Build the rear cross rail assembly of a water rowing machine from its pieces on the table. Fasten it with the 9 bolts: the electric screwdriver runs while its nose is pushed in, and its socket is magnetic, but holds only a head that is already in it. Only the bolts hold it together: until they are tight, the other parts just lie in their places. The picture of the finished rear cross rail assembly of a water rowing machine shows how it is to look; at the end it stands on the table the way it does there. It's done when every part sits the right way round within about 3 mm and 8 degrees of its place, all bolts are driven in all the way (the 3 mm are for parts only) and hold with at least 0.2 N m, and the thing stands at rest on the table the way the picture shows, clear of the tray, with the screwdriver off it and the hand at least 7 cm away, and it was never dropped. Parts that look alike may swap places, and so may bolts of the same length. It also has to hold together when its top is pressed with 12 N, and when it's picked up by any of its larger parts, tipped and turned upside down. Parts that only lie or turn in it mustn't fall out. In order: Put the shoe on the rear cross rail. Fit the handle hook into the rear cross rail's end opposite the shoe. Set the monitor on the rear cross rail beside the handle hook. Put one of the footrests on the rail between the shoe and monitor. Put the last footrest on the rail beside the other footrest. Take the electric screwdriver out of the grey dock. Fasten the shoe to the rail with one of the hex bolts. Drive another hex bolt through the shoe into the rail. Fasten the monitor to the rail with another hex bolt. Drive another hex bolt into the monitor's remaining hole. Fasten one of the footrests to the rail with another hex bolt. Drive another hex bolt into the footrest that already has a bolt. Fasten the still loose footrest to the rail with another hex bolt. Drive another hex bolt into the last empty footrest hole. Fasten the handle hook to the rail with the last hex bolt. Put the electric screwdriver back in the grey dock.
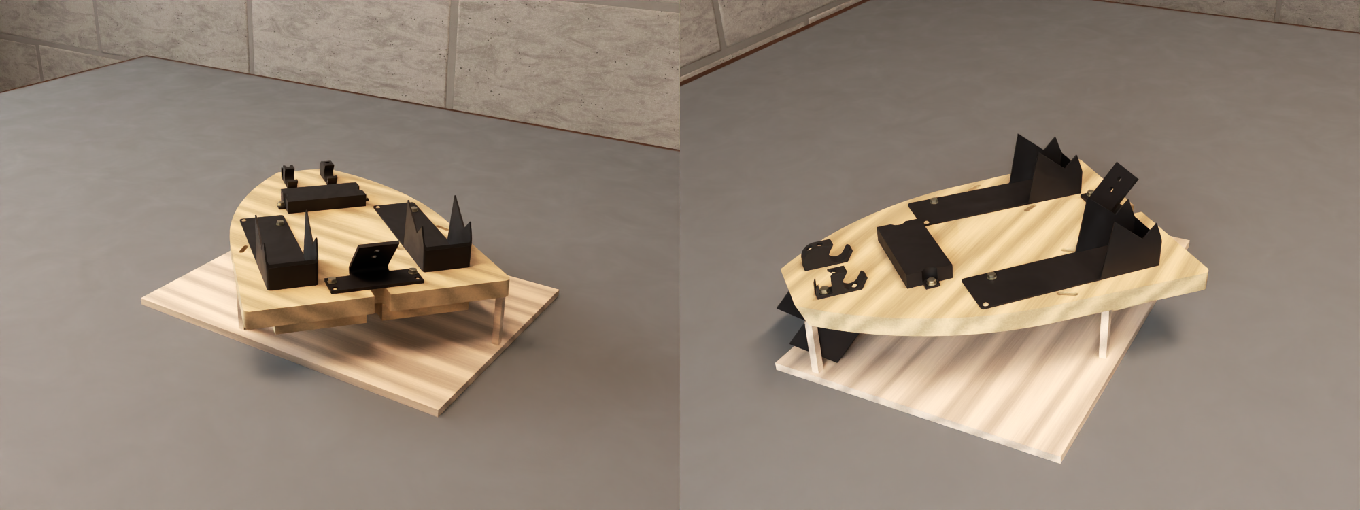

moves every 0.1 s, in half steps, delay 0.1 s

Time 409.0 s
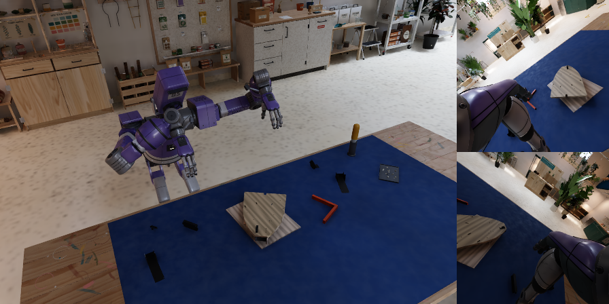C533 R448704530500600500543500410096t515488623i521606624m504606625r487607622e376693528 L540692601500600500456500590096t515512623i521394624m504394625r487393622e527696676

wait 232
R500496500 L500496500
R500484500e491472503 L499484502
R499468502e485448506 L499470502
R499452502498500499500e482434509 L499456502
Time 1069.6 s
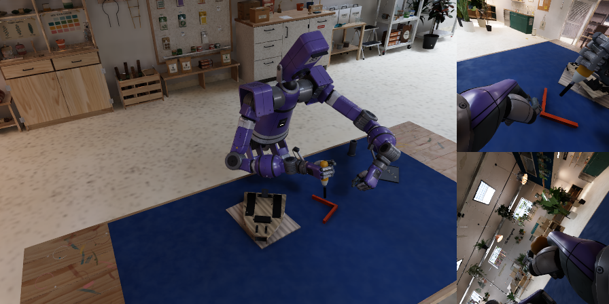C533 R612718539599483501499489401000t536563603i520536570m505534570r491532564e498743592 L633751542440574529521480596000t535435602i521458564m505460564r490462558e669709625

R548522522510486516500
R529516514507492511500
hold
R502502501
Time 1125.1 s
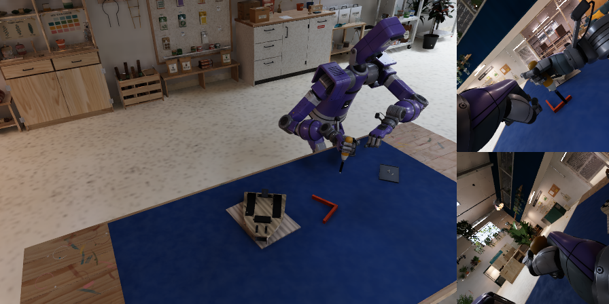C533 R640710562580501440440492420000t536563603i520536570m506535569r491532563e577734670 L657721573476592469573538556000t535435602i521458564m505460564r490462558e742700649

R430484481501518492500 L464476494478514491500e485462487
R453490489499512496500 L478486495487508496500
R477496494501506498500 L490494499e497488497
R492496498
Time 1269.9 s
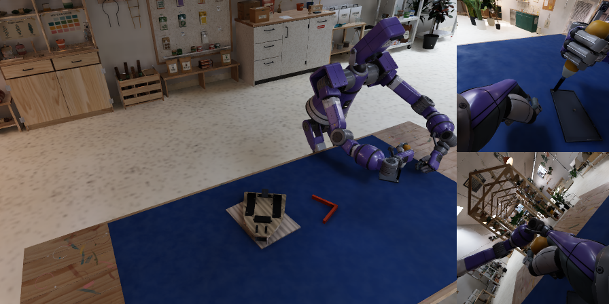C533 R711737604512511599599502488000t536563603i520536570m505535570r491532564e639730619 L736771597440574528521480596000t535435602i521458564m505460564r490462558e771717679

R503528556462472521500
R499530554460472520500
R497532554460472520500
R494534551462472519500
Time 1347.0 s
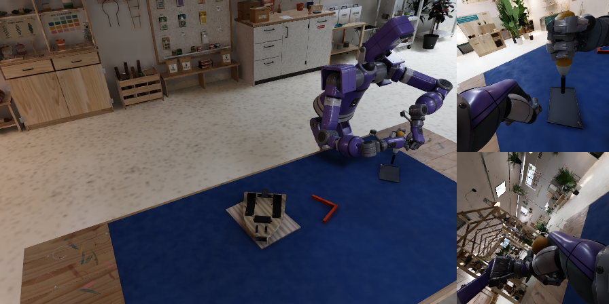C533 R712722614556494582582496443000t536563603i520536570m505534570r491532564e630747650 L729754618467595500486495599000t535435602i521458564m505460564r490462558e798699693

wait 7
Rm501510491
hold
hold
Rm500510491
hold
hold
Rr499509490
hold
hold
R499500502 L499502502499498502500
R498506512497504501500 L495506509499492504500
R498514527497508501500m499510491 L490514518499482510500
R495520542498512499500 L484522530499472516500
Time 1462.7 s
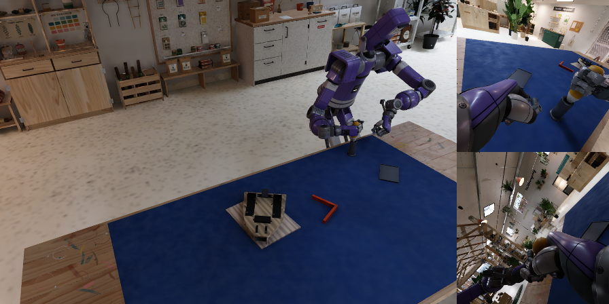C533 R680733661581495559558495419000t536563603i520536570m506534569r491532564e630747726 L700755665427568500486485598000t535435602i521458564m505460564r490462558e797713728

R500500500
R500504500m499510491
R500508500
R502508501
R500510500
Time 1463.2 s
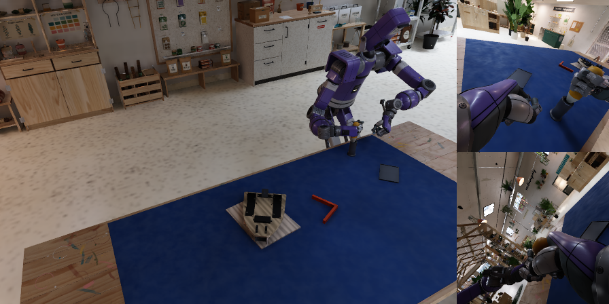C533 R680734661581495559558495419000t536563603i520536570m505534569r491532564e630747726 L700755665427568500486485598000t535435602i521458564m505460564r490462558e797713728

R500498500
hold
hold
hold
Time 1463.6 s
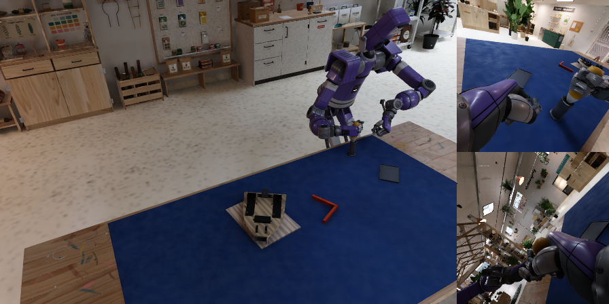C533 R680734661581496559558495419000t536563603i520535570m505534569r491532564e629747726 L700755665427568500486485598000t535435602i521458564m505460564r490462558e797713728

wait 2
R500500500
R500504500m500510492
R501508498
R500500500
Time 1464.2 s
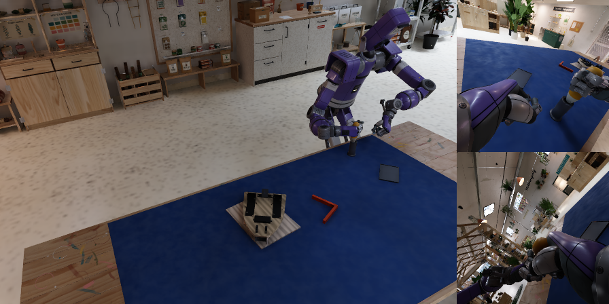C533 R680734661581496559558495419000t536563603i520536570m505534569r491532564e630747726 L700754665427568500486485598000t535435602i521458564m505460564r490462558e797713728

R500498500m500510491
Rr500509490
hold
hold
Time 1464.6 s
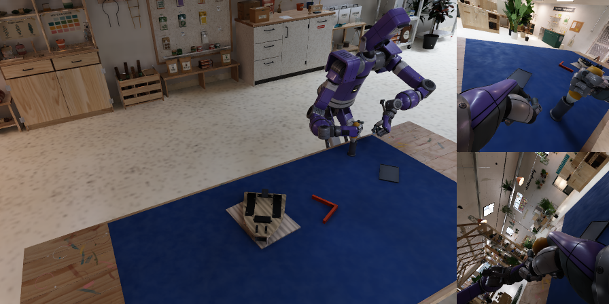C533 R680734661581496559558495419000t536563603i520536570m505534569r491532564e630747726 L700755665427568500486485598000t535435602i521458564m505460564r490462558e797713728

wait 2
R500500500
hold
R500502500
R500502500
R500504500
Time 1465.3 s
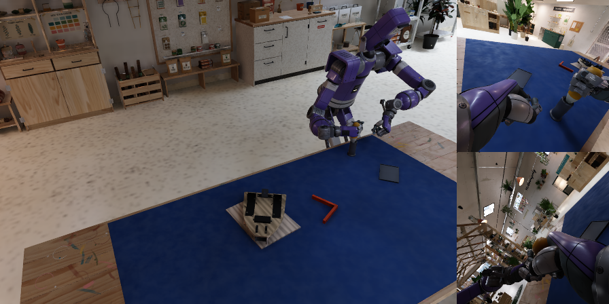C533 R680734661581495559558495419000t536563603i520536570m505534569r491532564e630747726 L700755665427568500486485598000t535435602i521458564m505460564r490462558e797713728

hold
R500502500
R500502500r499509490
hold
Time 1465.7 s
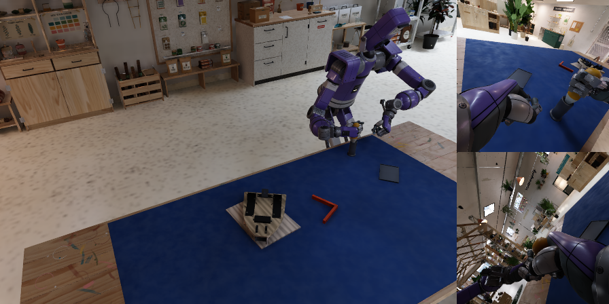C533 R680735661581495559559495419000t536563603i520536570m505534569r491532564e630747726 L700755665427568500486485598000t535435602i521458564m505460564r490462558e797713728

hold
R497500501
R497502501
hold
hold
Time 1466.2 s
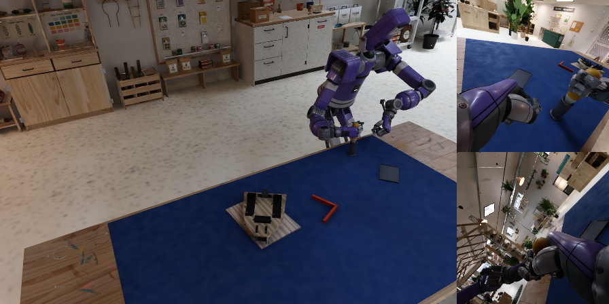C533 R680735661581495559559494419000t536563603i520536570m505534570r491532564e630747726 L700755665427568500486485598000t535435602i521458564m505460564r490462558e797713728

hold
Rr499509489
R498502499
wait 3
R498502499
R500502500r500509489
R500504500
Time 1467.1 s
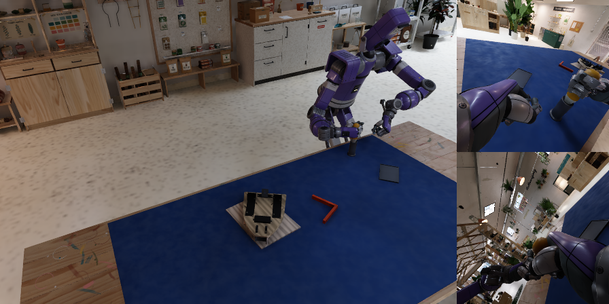C533 R680736661581495559559494419000t536563603i520536570m505534569r491532564e630748726 L700755665427568500486485598000t535435602i521458564m505460564r490462558e797713728

hold
R498504499
R498504499
R498504499497498501500
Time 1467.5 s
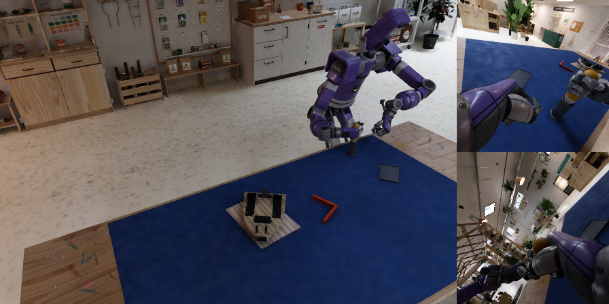C533 R680736661581496559559494419000t536563603i520536570m505534570r491532564e630748726 L700755665427568500486485598000t535435602i521458564m505460564r490462558e797713728

R501504498496496501500
R501502498494496500500
hold
R499500496499500504500m500510491
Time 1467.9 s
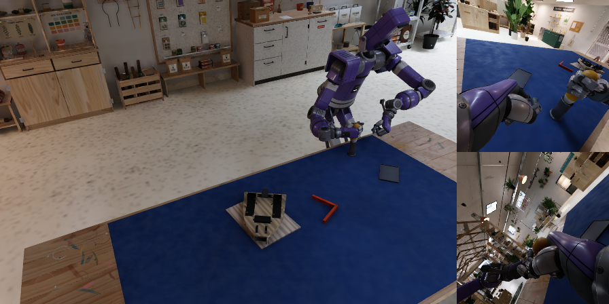C533 R680737662579497561561492421000t536563603i520536570m506534569r491532563e630748725 L700754665427568500486485598000t535435602i521458564m505460564r490462558e797713728

R499500497502504507500
R497502501504508508500r499509489
R496502501504508506500
R497504503506504502500
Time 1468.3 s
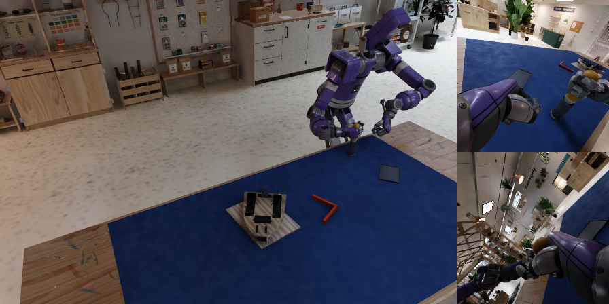C533 R681737661581499558558496419000t536563603i520535570m506534569r491532564e630747726 L700755665427568500486485598000t535435602i521458564m505460564r490462558e797713728

R499504502501500498500
R500504500496496499500
R501504498494494498500
R501502496493494502500
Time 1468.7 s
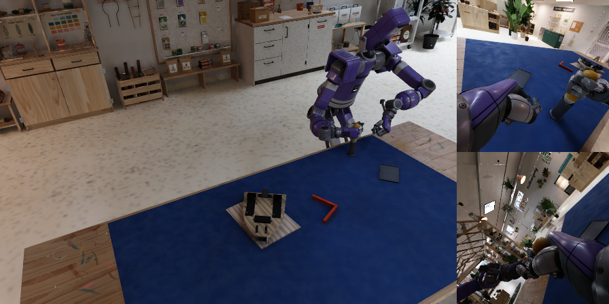C533 R681737662580499560560493420000t536563603i520535570m506534569r491532563e630747725 L700754665427568500486485598000t535435602i521458564m505460564r490462558e797713728

R501500496492498506500
R501500498496502507500
R498500499500506506500
R496500499503506505500
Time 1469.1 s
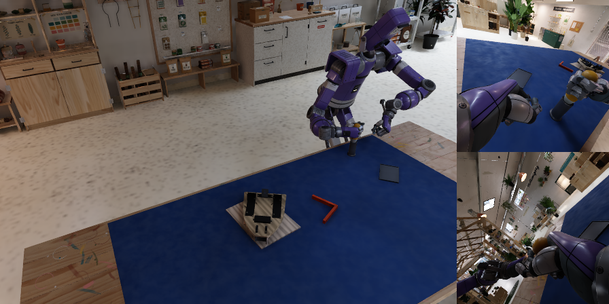C533 R681737662580502560560494420000t536563603i520535570m506534569r491532563e630747725 L700754665427568500486485598000t535435602i521458564m505460564r490462558e797713728

R496502501506506502500i501509488
R497504501507502498500
R499506502503498497500
R502506501497494497500
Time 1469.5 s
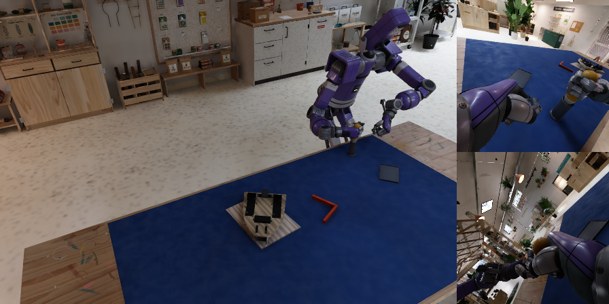C533 R681737662581500559559495419000t536563603i520536570m506534569r491532564e630747726 L700754665427568500486485598000t535435602i521458564m505460564r490462558e797712728

R503504499494494498500
R503502499493496502500r499509490
R501500498494498506500
R501498498495502509500
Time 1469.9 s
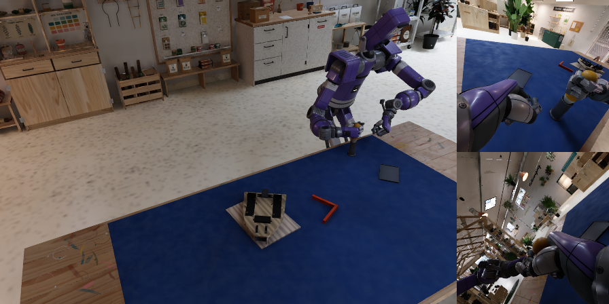C533 R681738663579503561561492421000t536563603i520536570m506534569r491532563e630747725 L700755665427568500486485598000t535435602i521458564m505460564r490462558e797713728

R499498497499506508500
R498500499503506505500
R497502501506506502500
R497506501508502496500
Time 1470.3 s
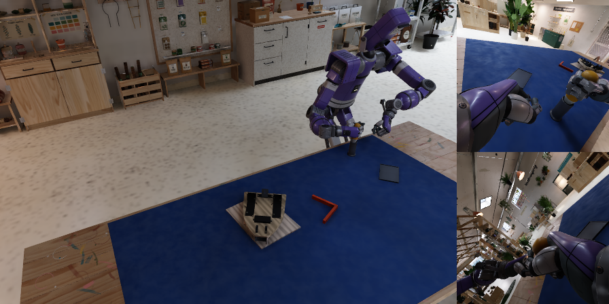C533 R682737662581504559559496419000t536563603i520536570m506535570r491532564e629747726 L700754665427568500486485598000t535435602i521458564m505460564r490462558e797713728

R499508502506498494500
R501506503499494496500i501508487
R502504501496494499500
R503502499495496503500
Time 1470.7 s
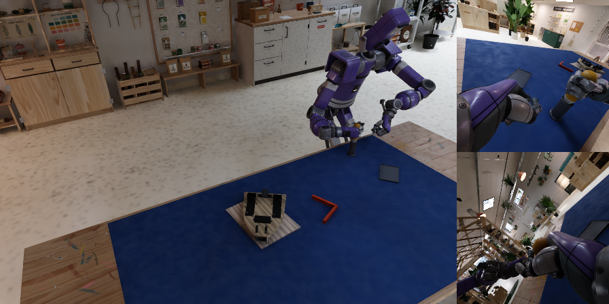C533 R681737662579503561561494421000t536563603i520536570m506534570r491532564e629747725 L700754665427568500486485598000t535435602i521458564m505460564r490462558e797713728

R503500499494498506500r499509489
R501498498493502508500
R500500500497506510500m499510491
R500500500500506506500
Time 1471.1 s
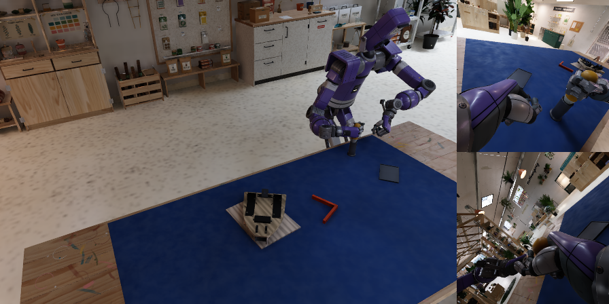C533 R682738662580506560561495421000t536563603i520535570m506534570r491532564e629747725 L700755665427568500486485598000t535435602i521458564m505460564r490462558e797713728

R497504501504504501500
R497506501508502496500
R500508500506498494500
R502508501504494495500m500510491r500509489
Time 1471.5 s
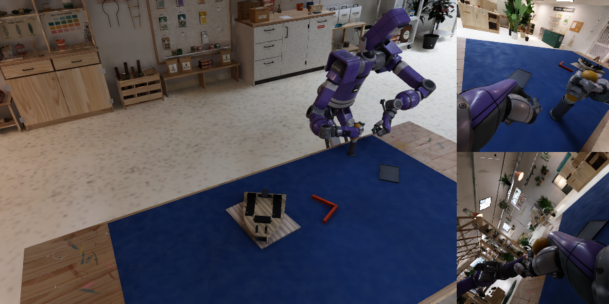C533 R682737662580503559559496420000t536563603i519535570m505534569r491532564e629747726 L700754665427568500486485598000t535435602i521458564m505460564r490462558e797712728

R502506501498494499500
R502502501495496503500
R503500499494498506500
R500498500495502509500
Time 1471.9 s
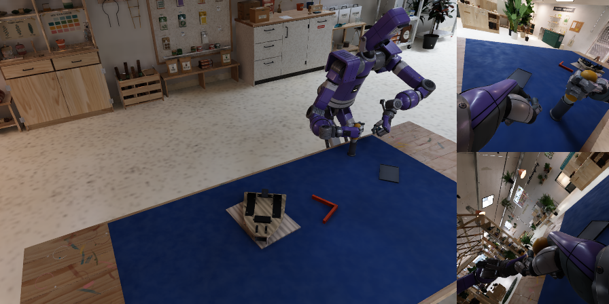C533 R681738662579505561562495421000t536563603i520536570m505534570r491532564e629747725 L700755665427568500486485598000t535435602i521458564m505460564r490462558e797713728

R500500500497504510500m500510491
R500500500501506504500
R497504501504504499500
R499506502507502498500
